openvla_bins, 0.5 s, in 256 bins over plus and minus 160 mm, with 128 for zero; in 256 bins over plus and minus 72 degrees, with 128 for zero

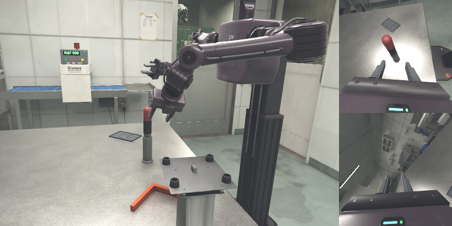R -133 -239 1243, -60 13 -79, -42 79 44, 30. L -37 14 852, -33 58 74, 94 17 28, 55. Base. Camera 447, 3 -97 -25

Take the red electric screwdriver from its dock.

128 128 128 128 128 128 70 115 164 153 141 104 104 127 128 128 128
